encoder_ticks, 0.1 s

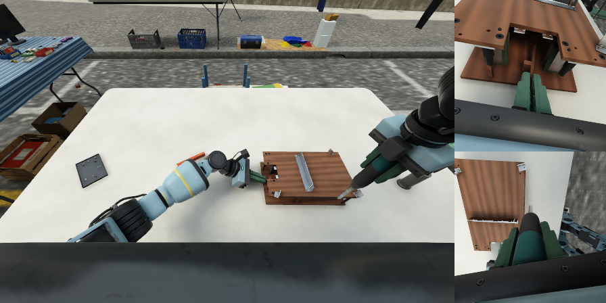R joints 109 76 -78 130 -84 100 -51, 357 -344 282, 1 -4 -100, -96 -26 0, 32. L joints 58 4 -57 63 91 -52 106, 472 -138 30, -8 -88 -47, -100 9 1, 4. Torso joints 458. Base. Camera 157 0 608, 62 0 -78, 0 -100 0
3288,2908,1162,3525,1089,3186,1471,32,2709,2094,1401,2765,3089,1458,3259,4,458,0,0,2048

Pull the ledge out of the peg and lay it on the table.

3289,2907,1163,3523,1092,3189,1471,0,2697,2143,1420,2804,3105,1432,3249,0,459,0,0,2048
